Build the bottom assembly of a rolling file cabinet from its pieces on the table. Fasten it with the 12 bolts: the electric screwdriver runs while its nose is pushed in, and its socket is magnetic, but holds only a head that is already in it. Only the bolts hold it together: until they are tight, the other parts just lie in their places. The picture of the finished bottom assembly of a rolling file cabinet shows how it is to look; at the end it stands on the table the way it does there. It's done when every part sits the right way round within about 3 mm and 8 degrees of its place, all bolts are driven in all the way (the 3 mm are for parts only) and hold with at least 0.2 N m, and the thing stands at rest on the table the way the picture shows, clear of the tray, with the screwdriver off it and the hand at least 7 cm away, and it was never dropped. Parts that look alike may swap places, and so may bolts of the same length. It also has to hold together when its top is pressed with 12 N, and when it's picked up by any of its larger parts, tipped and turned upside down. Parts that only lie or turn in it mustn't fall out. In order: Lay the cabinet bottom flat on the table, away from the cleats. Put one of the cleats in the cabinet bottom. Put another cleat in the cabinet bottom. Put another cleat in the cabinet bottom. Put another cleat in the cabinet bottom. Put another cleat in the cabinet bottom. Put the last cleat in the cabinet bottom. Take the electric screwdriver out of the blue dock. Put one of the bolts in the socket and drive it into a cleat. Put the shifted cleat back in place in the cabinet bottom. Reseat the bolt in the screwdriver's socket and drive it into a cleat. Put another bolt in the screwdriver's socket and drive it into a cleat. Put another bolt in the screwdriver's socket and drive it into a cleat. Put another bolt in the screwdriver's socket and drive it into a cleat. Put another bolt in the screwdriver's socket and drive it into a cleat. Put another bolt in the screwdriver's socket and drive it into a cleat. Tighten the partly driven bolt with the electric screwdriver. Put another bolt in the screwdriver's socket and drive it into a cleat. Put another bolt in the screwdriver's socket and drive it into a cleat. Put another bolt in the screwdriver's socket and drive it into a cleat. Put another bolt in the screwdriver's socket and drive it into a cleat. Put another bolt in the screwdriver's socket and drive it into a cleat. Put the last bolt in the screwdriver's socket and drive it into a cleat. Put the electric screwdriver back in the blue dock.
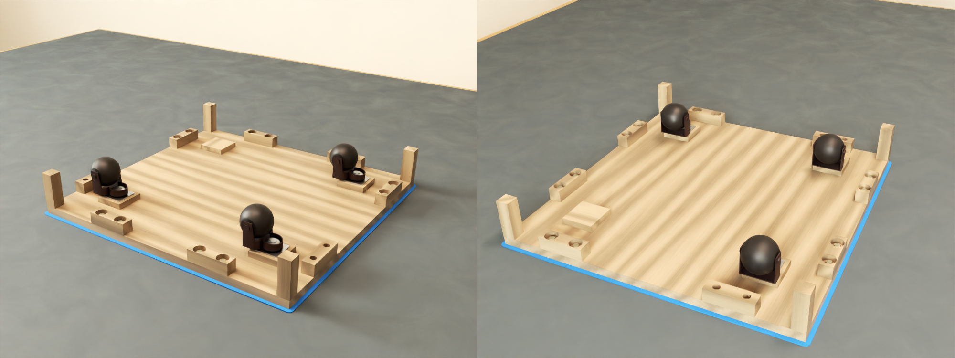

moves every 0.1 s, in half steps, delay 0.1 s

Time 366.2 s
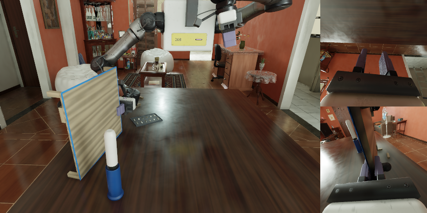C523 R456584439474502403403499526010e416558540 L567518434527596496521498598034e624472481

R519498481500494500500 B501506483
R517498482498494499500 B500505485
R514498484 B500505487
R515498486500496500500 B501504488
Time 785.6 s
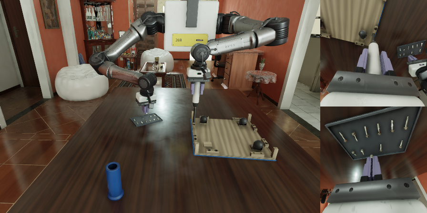C523 R483608488487597521412498453002e420550524 L546574465499600502400499500029e624506472

hold
L499512504
hold
hold
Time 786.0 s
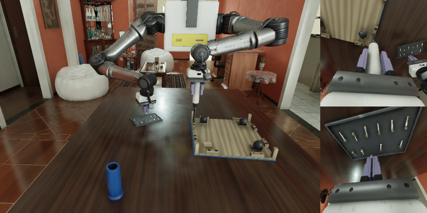C523 R483608488487597521412498453002e420551524 L546574465499600502400499500029e624506472

hold
L499506502
L499506502
hold
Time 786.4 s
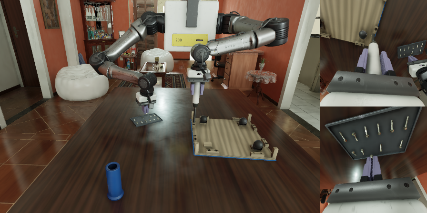C523 R483608488487597521412498453002e420550524 L546574465498600501400498500029e624506472

hold
hold
hold
hold
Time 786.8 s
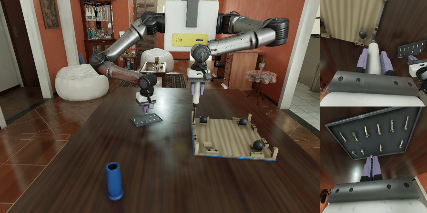C523 R483608488487597521412498453002e420550524 L547574465498600502400498500029e624506472

hold
hold
hold
hold
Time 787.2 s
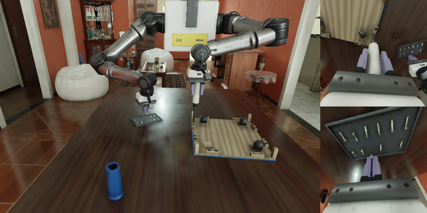C523 R483608488487597521412498453002e420550524 L547574465498600502400498500029e624506472

hold
hold
hold
hold
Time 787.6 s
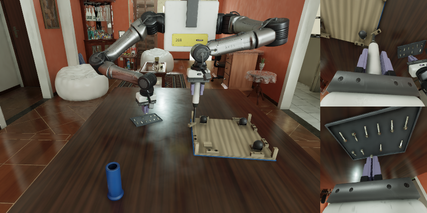C523 R483608488487597521412498453002e420550524 L546574465498600502400498500029e624506472

hold
hold
hold
hold
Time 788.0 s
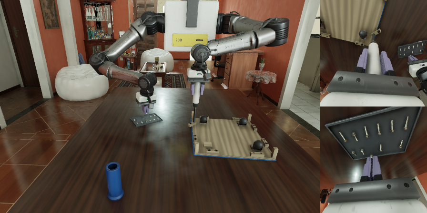C523 R483608488487597521412498453002e420550524 L547574465499600502400499500029e624506472

hold
hold
hold
hold
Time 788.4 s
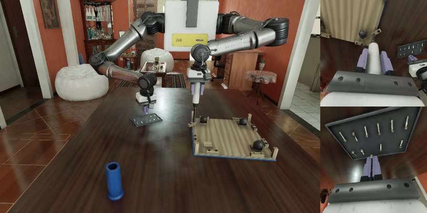C523 R483608488487597521412498453002e420550524 L547574465499600502400499500029e624506472

hold
hold
hold
hold
